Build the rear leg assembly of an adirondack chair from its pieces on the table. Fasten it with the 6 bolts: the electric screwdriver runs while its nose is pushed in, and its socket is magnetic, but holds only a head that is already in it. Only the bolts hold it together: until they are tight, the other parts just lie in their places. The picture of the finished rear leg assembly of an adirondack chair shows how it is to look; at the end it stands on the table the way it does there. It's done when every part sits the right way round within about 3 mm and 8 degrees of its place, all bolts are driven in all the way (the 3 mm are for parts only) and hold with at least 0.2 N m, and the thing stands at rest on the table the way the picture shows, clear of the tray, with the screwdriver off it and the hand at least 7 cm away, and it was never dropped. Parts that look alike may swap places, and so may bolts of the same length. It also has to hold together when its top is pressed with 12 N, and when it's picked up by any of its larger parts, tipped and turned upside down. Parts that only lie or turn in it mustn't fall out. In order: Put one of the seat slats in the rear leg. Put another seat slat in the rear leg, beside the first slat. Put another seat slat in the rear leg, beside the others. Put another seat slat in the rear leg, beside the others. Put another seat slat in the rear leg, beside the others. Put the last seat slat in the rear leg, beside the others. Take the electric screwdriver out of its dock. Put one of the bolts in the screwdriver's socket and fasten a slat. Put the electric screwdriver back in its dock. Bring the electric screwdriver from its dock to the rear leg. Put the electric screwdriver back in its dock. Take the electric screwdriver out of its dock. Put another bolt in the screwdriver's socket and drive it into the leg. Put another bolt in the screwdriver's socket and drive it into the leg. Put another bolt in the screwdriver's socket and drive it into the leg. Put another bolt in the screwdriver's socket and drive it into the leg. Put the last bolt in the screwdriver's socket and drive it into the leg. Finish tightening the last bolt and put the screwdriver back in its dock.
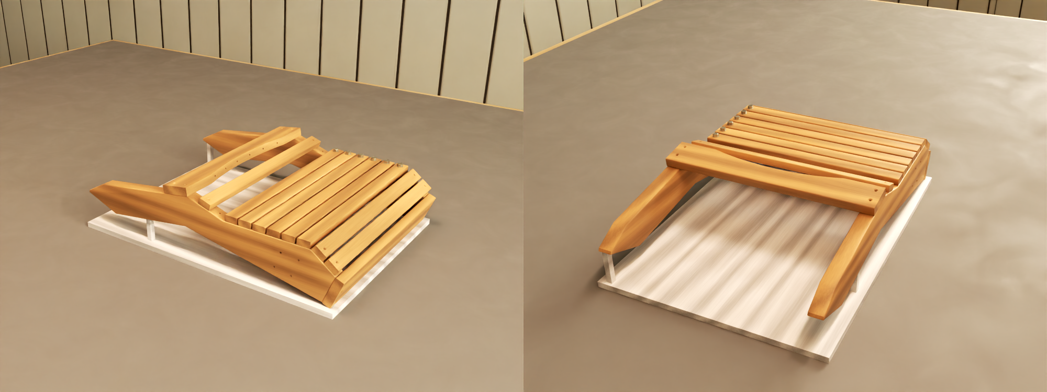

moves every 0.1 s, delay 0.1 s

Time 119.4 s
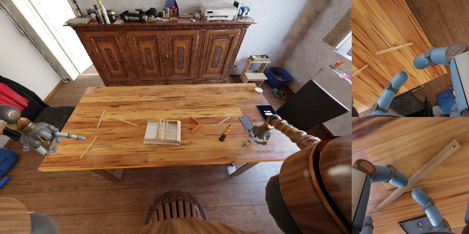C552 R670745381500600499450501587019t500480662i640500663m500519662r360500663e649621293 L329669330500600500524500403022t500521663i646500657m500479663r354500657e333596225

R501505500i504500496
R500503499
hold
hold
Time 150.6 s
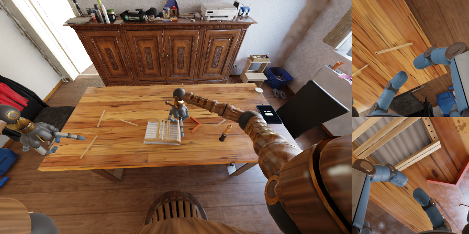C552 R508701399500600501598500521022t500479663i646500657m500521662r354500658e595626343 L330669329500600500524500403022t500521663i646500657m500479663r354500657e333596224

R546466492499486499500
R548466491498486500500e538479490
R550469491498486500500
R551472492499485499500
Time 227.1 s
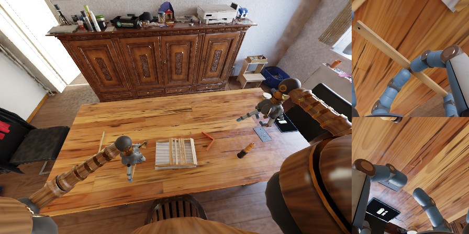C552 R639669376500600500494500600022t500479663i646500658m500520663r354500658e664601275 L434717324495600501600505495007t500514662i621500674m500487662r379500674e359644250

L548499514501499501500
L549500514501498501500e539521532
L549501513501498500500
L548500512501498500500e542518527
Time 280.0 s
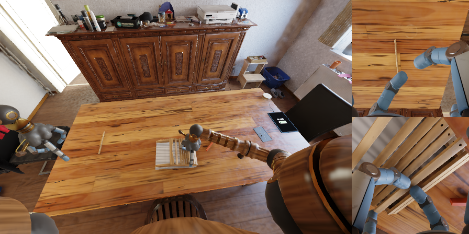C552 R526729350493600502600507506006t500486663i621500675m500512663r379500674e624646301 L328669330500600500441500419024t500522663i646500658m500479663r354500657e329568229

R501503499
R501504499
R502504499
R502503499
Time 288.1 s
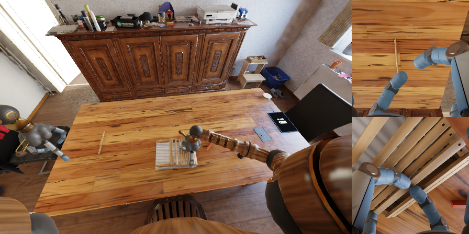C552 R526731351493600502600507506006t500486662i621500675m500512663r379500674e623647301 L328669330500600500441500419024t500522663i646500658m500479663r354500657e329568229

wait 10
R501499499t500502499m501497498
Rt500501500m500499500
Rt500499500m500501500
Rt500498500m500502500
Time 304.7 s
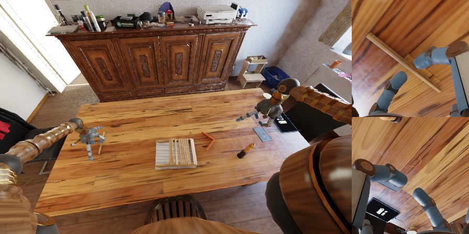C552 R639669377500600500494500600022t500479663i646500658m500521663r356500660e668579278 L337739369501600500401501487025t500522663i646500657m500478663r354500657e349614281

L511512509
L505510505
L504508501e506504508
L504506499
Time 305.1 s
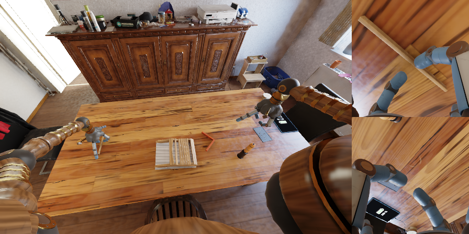C552 R639669376500600500494500600022t500479663i646500658m500521663r356500660e668579278 L342745373500600499401500486026t500523663i646500657m500478663r354500657e354617286

L504502500
L506500500
L507499500
L506496499
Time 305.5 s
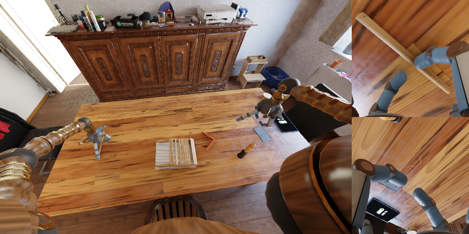C552 R639669376500600500494500600022t500479663i646500658m500521663r356500660e668579278 L344746374500600500401500486026t500523663i646500657m500478663r354500657e354617287

L503491499
L498488496
L492487492
L488488489
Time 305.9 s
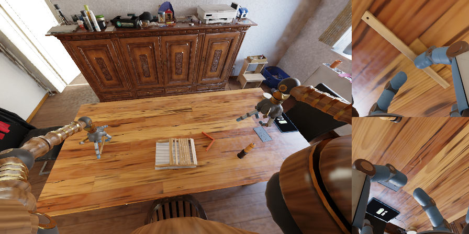C552 R639669376500600500494500600022t500479663i646500658m500521663r356500660e668579278 L345743373500600500401500486026t500523663i646500657m500478663r354500657e352615285

L485490487
L485492487e493494492
L489494490
L494496494
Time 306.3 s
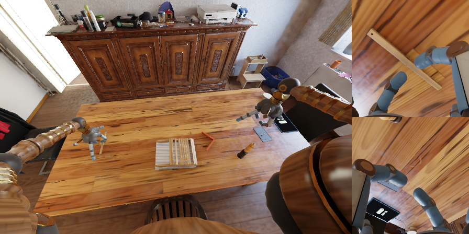C552 R639669376500600500494500600022t500479663i646500658m500521663r356500660e668579278 L340738368500600500401500486026t500523663i646500657m500478663r354500657e348612280

L498499497
hold
hold
L500499499
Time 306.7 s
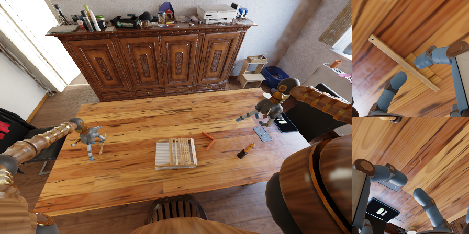C552 R639669377500600500494500600022t500479663i646500658m500521663r356500660e668579278 L338738367500600500401500486026t500523663i646500657m500478663r354500657e347612279

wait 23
L501500500t500499500m500502499
L503503502t500497498i496500503m500505497r504500503
L506507504i493500506m500505497r508500506
L509511507t500497499i492500506m500504498r508500506
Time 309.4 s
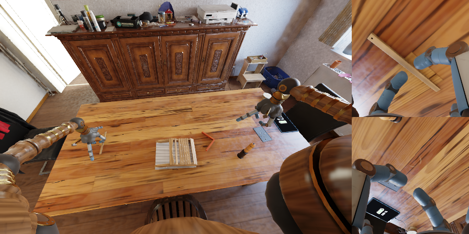C552 R639669377500600500494500600022t500479663i646500658m500521663r356500660e668579278 L339739368500600500401500486021t500521662i644500659m500480661r357500659e347612279

L509513509i492500506r508500506
L508513509t500501502i506500495m500497503r493500495
L505511506i507500495
L502509503i507500495m500497502
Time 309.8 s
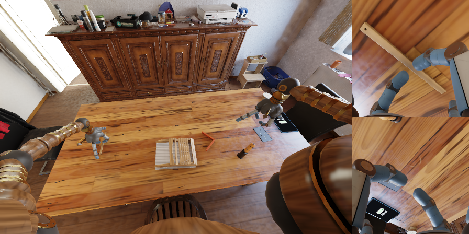C552 R639669376500600500494500600022t500479663i646500658m500521663r356500660e668579278 L343745372500600499401500486019t500520662i641500662m500481662r358500661e352616284

L501507500i503500497
L500504499i501500499
L500501499
hold
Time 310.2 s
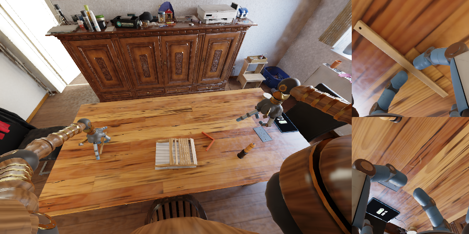C552 R639669376500600500494500600022t500479663i646500658m500521663r356500660e668579278 L343747372500600500401500486021t500520663i645500658m500480663r354500658e355619286

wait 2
Lt500495500m500505500
hold
Lt500495500m500505500
hold
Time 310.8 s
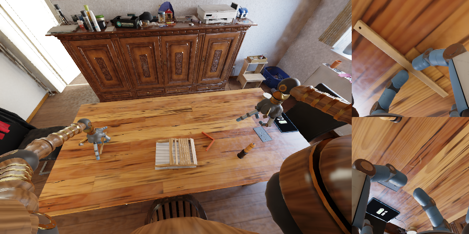C552 R639669376500600500494500600022t500479663i646500658m500521663r356500660e668579278 L343747372500600500401500486013t500516663i646500658m500483663r354500658e355619286

Lt500498499i498500502m500504498r502500501
Lt500497498i493500506m500505497r506500505
Lt500497498i492500506m500505497r508500506
Li492500506r508500506
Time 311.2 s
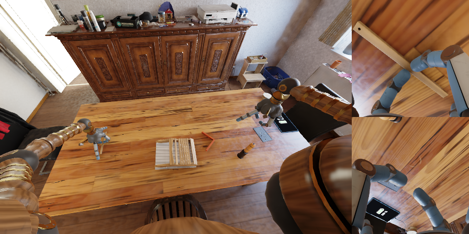C552 R639669376500600500494500600022t500479663i646500658m500521663r356500660e668579278 L343747372500600500401500486008t500514662i644500660m500486662r357500660e355619286

Li492500506r508500506
Li492500505r508500505
Lt500497498i492500505r508500505
Li492500505r508500505
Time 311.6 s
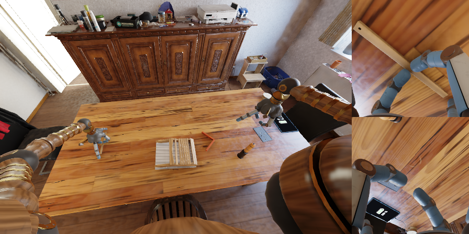C552 R639669376500600500494500600022t500479663i646500658m500521663r356500660e668579278 L343747373500600500401500486008t500514662i634500667m500487662r366500666e354619286

Li492500505r507500504
L500498499i492500505r507500504
L500495499i492500505r507500504
L500491499i492500505e497493502
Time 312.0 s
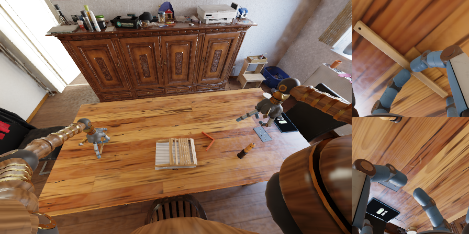C552 R639669377500600500494500600022t500479663i646500658m500521663r356500660e668579278 L343747373500600500401500486008t500514662i629500670m500487662r371500669e354618286

L500491499r504500503
L500494498r504500503
hold
L499499499
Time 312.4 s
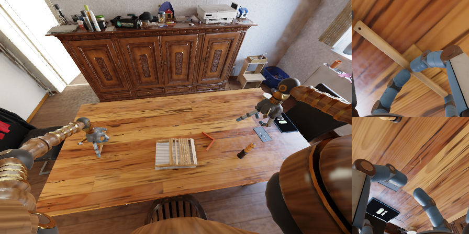C552 R639669376500600500494500600022t500479663i646500658m500521663r356500660e668579278 L343744372500600500401500486008t500514662i621500675m500487662r377500673e352616285

hold
hold
hold
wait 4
L501497499
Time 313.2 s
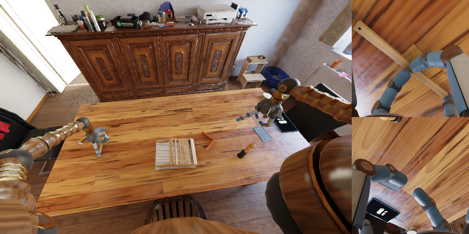C552 R639669376500600500494500600022t500479663i646500658m500521663r356500660e668579278 L343744372500600500401500486008t500514662i621500675m500487662r379500675e352616285

L504493498500498500500
L507487497500496500500
L513479497500494500500
L518470496500491500500
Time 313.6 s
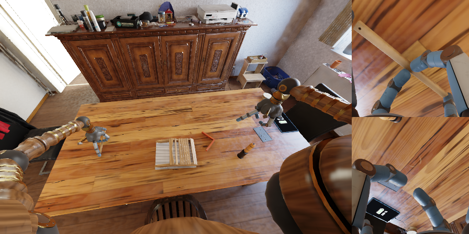C552 R639669376500600500494500600022t500479663i646500658m500521663r356500660e668579278 L346740372500600500402500482008t500514662i621500675m500487662r379500675e351614284

L522463496500489500500e486478493
L527462495500487499500
L532466495500485499500
L536473495500484499500e496488500
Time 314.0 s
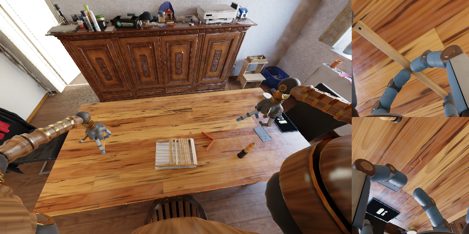C552 R639668376500600500494500600022t500479663i646500658m500521663r356500660e668579278 L356724370499600501407500464008t500514662i621500675m500487662r379500675e344605279

L540482496500482500500m500505497
L544489495500480500500t500497499
L548496494500478499500
L548499494500477499500t500497498e509512509
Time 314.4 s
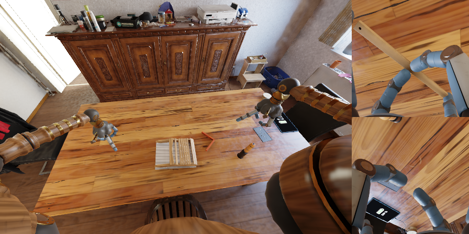C552 R639669377500600500494500600022t500479663i646500658m500521663r356500660e668579278 L375717369498600501421500438007t500514663i621500675m500487662r379500675e343603278

L549501492500477500500
L550501491500477500500
L549500492501477500500
L547499493501477500500e515518511
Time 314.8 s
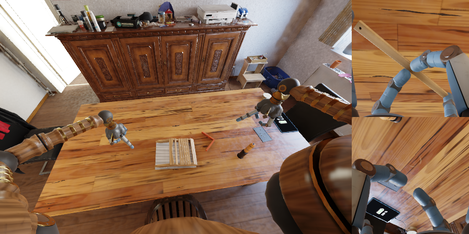C552 R639669376500600500494500600022t500479663i646500658m500521663r356500660e668579278 L397718366498600501448500415007t500514663i621500675m500487662r379500675e347609281

L547499493501477500500
L548499493501477500500
L549500492501477500500e521524513
L549500493501477500500
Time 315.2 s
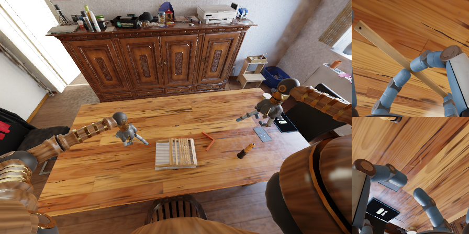C552 R639669377500600500494500600022t500479663i646500658m500521663r356500660e668579278 L418717363497600502482501402007t500514663i621500675m500487662r379500675e354619285

L549499493501477499500
L548499492501477500500e528524512
L548500493502477500500
L548501495502477500500
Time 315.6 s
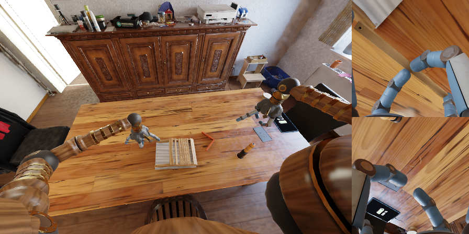C552 R639669376500600500494500600022t500479663i646500658m500521663r356500660e668579278 L440717361496600502518503402007t500514663i621500675m500487662r379500675e364630290

L548501495502477500500e535524513
L548500494502478500500
L549500493502478500500
L549500493502477499500e540522509
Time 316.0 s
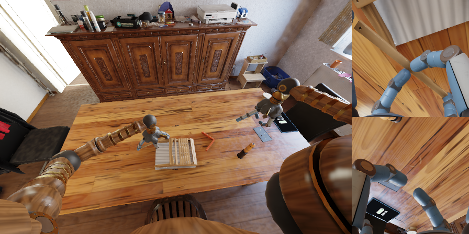C552 R639669376500600500494500600022t500479663i646500658m500521663r356500660e668579278 L461717359495600503551505414007t500514663i621500675m500487662r379500675e379640295

L548499492502477499500m500504497
L548499493502477500500
L548499492502477500500e544516508
L548499492503477500500
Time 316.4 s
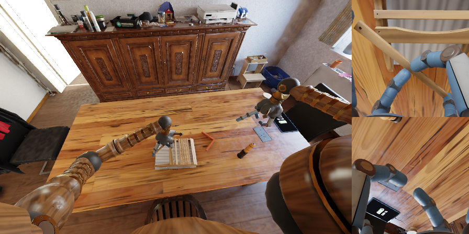C552 R639669376500600500494500600022t500479663i646500658m500521663r356500660e668579278 L483717356494600502578506438007t500513663i621500675m500487662r379500675e397650298

L548501493503478500500e543511506
L548503492503478499500
L546503492503477499500e542507505
L545505492503478499500
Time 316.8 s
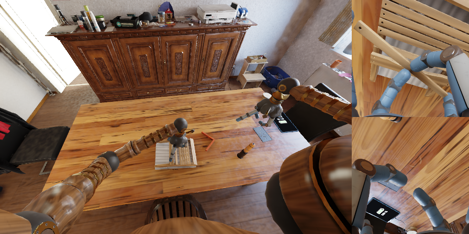C552 R638669376500600500494500600022t500479663i646500658m500521663r356500660e667579278 L505718353493600502595508469007t500513663i621500675m500487662r379500675e417655300

L543507493503480499500
L539510493503482499500e536501503
L531512495503486499500
L521513497502491499500
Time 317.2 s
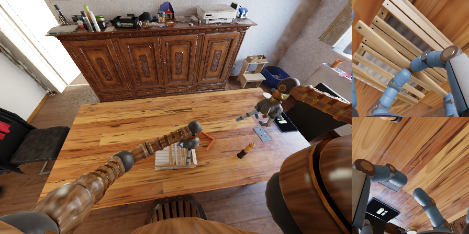C552 R638669376500600500494500600022t500479663i646500658m500521663r356500660e667579278 L524723351491600503600509502007t500513663i621500675m500487662r379500675e436657302

L511512498501495499500
L504509499
L501506499501500499500
L500504499
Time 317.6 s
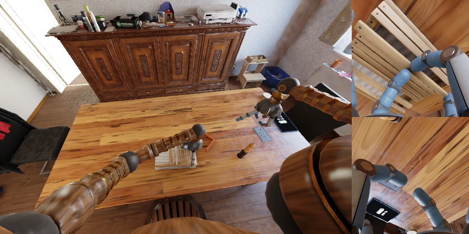C552 R638669376500600500494500600022t500479663i646500658m500521663r356500660e667579278 L528727350491600503599509507007t500513663i621500675m500487662r379500675e440657301

L499501499501500499500
L499500499
L499499499
hold
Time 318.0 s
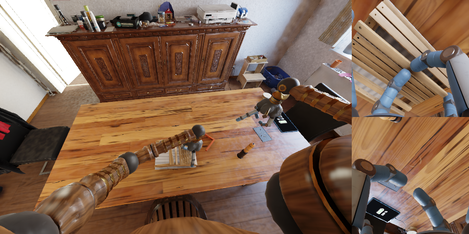C552 R638669376500600500494500600022t500479663i646500658m500521663r356500660e667579278 L528728350492600504599508507007t500513663i621500675m500487662r379500675e440658301

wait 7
L499500499
L500502499
L500503499
L500505499e503497504
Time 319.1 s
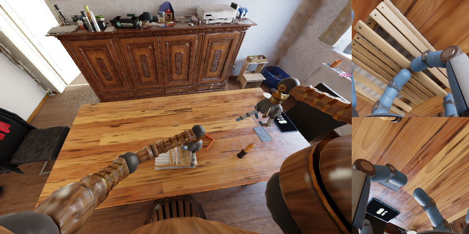C552 R638669376500600500494500600022t500479663i646500658m500521663r356500660e667579278 L528729350492600504599508507007t500513663i621500675m500487662r379500675e440658300

L500505499
L500504499
L500503498
hold
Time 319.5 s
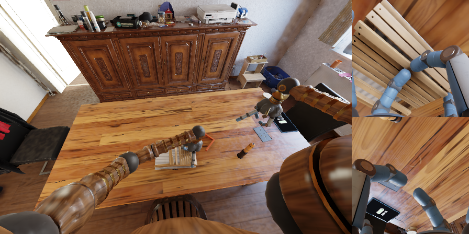C552 R638669376500600500494500600022t500479663i646500658m500521663r356500660e667579278 L528731350492600504599508507007t500513663i621500675m500487662r379500675e440658301

L499500499
hold
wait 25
L498499499
hold
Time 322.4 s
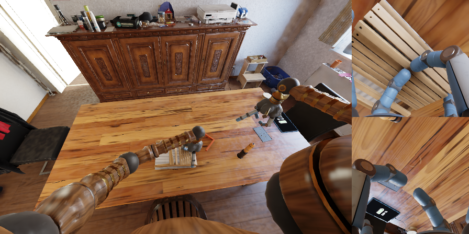C552 R638669376500600500494500600022t500479663i646500658m500521663r356500660e667579278 L528732350492600504599508507007t500513663i621500675m500487662r379500675e440658301

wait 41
Lt500499499m500502499
Lt500501500m500499500
hold
Lt500502500m500498500
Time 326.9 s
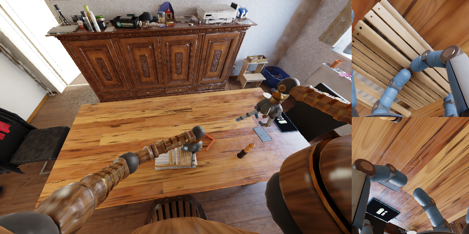C552 R638669376500600500494500600022t500479663i646500658m500521663r356500660e667579278 L528732350492600504599508507008t500514663i621500675m500487662r379500675e440658300

Lt500504500i509500495m500496500r491500495
Li516500490r484500490
Li516500489r484500489
Li514500490r486500489
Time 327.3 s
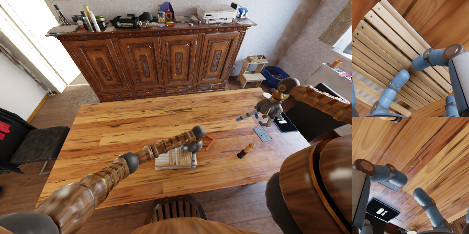C552 R638669376500600500494500600022t500479663i646500658m500521663r356500660e667579278 L528732350492600504599508507015t500518663i632500668m500483662r368500668e440658300

Li510500492r490500492
Li507500494r493500495
L499497499r496500497
L499494499t500501500i505500496m500498500
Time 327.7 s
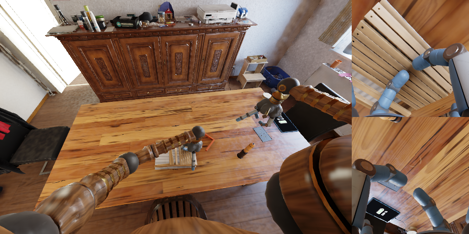C552 R638669376500600500494500600022t500479663i646500658m500521663r356500660e667579278 L528732350492600504599508507016t500518663i642500661m500482662r355500658e440658300

L499489503499500498500t500503500m500497500
L499484508498500496500i503500497
L498483511497500495500
L498487510497500495500
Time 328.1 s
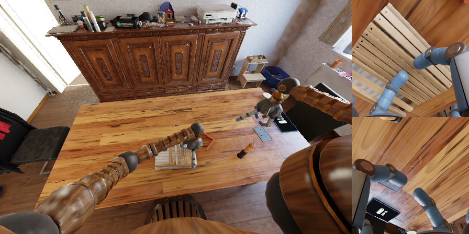C552 R638669377500600500494500600022t500479663i646500658m500521663r356500660e667579278 L528726353496600502600504507021t500521663i646500658m500480662r354500658e439658301

L499492506
hold
hold
hold
hold
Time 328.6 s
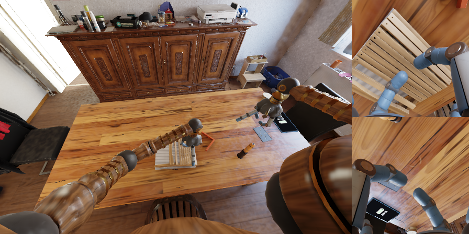C552 R638669376500600500494500600022t500479663i646500658m500521663r356500660e667579278 L528724355499600500600501507022t500521663i646500658m500480662r354500658e438657303

hold
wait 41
L499494499e499496505
L499488499
L498478499
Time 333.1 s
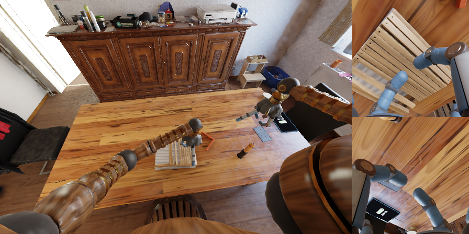C552 R638669376500600500494500600022t500479663i646500658m500521663r356500660e667579278 L528722355499600500600501507022t500521663i646500658m500480662r354500658e438656303

L498468499
L498459499e499490513
L499453498
L500450498e503486517
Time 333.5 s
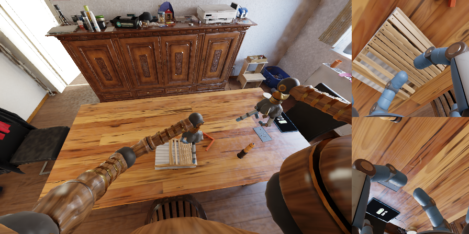C552 R638669376500600500494500600022t500479663i646500658m500521663r356500660e667579278 L528704355500600501600500507022t500521663i646500658m500480662r354500658e436653307

L500449498
L499453499e505483518
L500459499
L500469499
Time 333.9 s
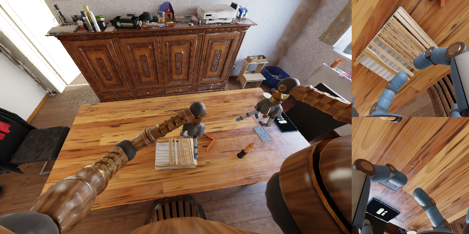C552 R638669376500600500494500600022t500479663i646500658m500521663r356500660e667579278 L528686355500600501600500507022t500521663i646500658m500480662r354500658e437649312

L500479498
L499489498e502493507
hold
hold
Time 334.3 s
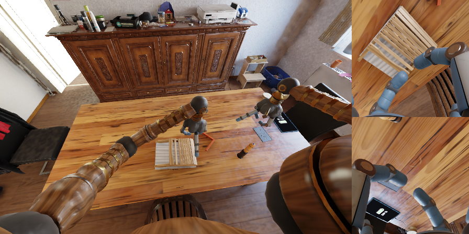C552 R638669376500600500494500600022t500479663i646500658m500521663r356500660e667579278 L528678355499600500600501507022t500521663i646500658m500480662r354500658e438645316

hold
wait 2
B500498500
L499499499 B499494500
B498489500
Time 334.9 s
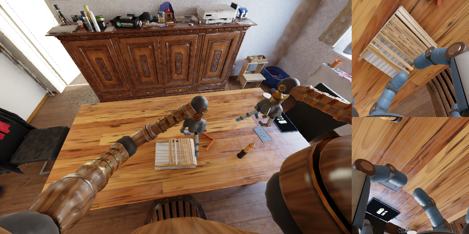C552 R638669376500600500494500600022t500479663i646500658m500521663r356500660e667579278 L528678355499600500600501507022t500521663i646500658m500480662r354500658e438645316

B497483500
B496478500
B494473500
B494469500
